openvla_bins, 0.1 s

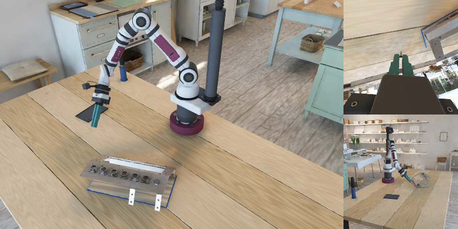R -339 43 1186, -22 97 -5, 67 12 -73, 6. Camera 850, 0 -81 -59

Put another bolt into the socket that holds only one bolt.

138 134 116 117 119 129 17
